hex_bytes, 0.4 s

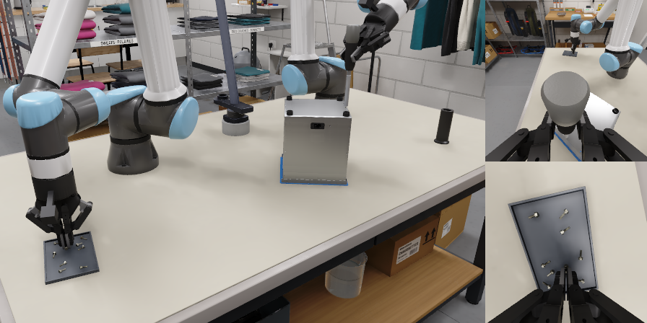R -368 493 764, 0 100 1, -98 0 -21, 2. L 283 183 1146, -66 57 -49, -59 0 80, 29. Camera 521, 0 39 92, 100 0 0

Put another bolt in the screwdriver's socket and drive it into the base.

8027FF7E6800800800FFF7F6801805800800800C78
